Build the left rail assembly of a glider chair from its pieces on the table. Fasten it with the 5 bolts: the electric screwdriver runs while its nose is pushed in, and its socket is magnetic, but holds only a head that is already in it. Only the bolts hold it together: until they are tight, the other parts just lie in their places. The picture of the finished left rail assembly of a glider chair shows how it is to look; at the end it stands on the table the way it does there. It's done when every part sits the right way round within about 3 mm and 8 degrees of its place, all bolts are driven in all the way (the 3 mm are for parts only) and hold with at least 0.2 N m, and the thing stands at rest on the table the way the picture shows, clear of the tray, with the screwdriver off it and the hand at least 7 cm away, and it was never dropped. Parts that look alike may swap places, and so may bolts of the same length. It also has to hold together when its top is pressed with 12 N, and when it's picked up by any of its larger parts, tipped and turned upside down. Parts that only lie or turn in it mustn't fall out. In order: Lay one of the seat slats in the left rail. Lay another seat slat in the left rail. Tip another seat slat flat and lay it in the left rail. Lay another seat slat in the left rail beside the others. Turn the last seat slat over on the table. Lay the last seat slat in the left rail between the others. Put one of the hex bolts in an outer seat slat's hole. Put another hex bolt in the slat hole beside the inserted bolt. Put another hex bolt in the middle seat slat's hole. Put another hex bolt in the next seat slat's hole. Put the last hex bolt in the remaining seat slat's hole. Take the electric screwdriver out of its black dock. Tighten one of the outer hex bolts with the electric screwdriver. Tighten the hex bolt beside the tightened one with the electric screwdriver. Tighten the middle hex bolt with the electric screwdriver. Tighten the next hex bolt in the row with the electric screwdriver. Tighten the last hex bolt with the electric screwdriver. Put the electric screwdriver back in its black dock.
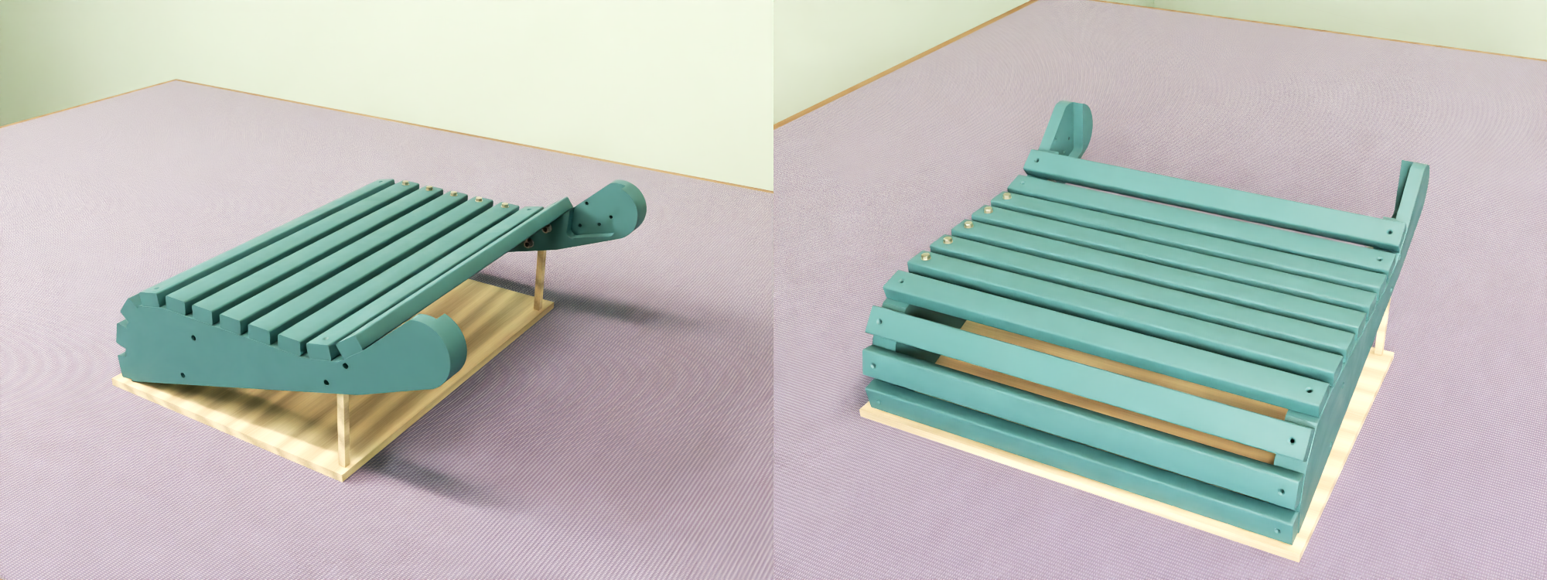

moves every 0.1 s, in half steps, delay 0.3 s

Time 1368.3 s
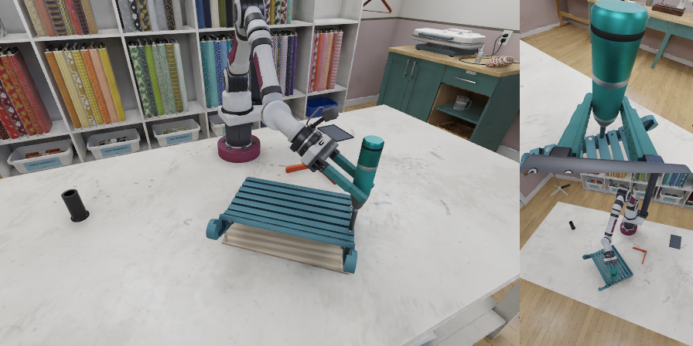C534 R555589360575547454446503416038

hold
hold
hold
hold
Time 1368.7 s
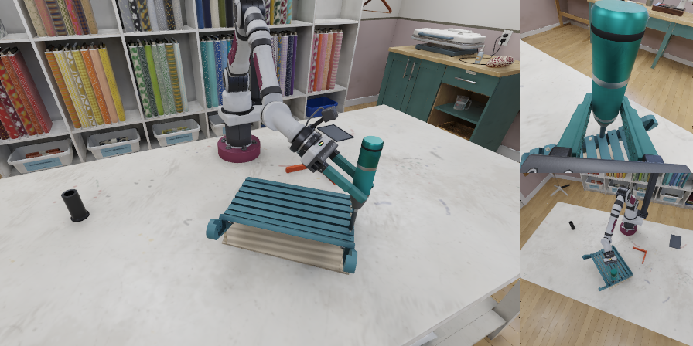C534 R555589360575547454446503416038

hold
hold
R502504499
hold
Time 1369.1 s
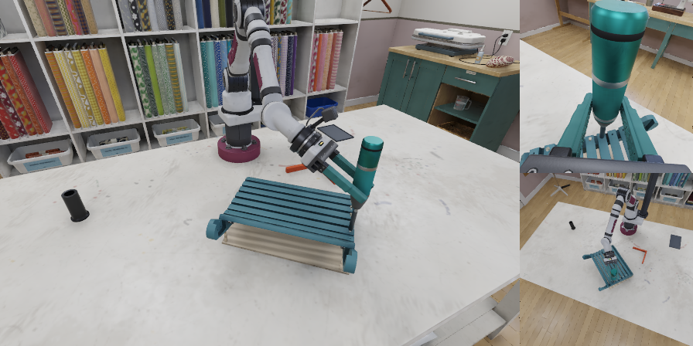C534 R555589360575547454446503416038

hold
hold
hold
R502504499
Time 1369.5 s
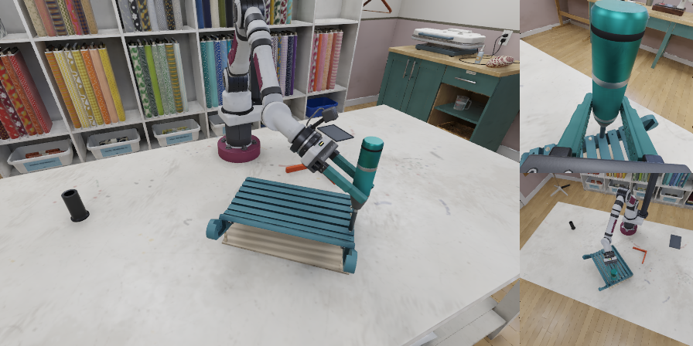C534 R555589360575547454446503416038

hold
hold
R502504499
hold
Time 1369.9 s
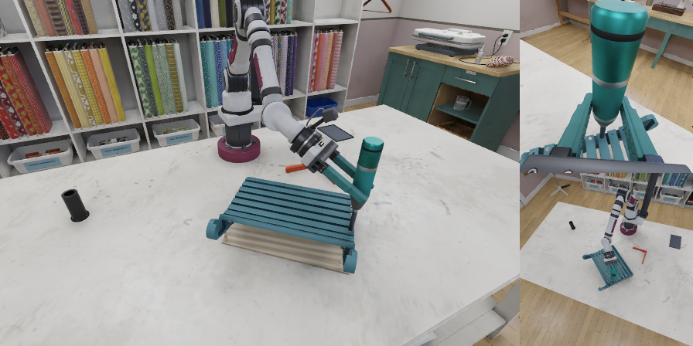C534 R555589360575547454446503416038

hold
R500504500499502498500
hold
R502504499
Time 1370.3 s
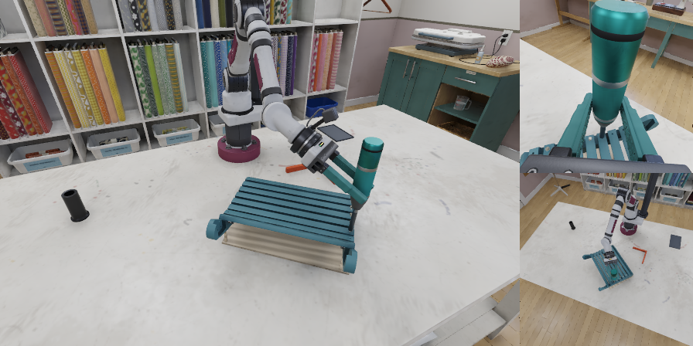C534 R555590360575547454446503416038

hold
hold
R500504500
hold
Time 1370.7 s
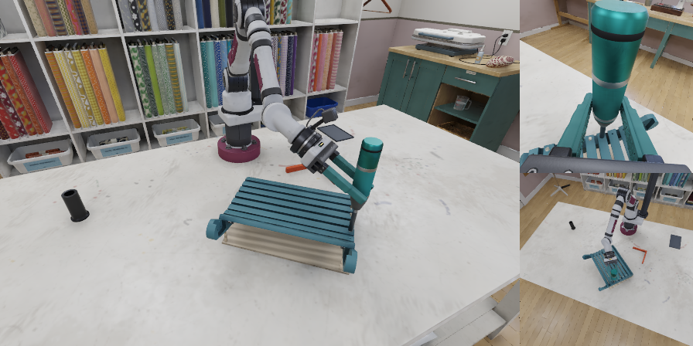C534 R555590361575547453445503416038

hold
R502504499
hold
R502504499
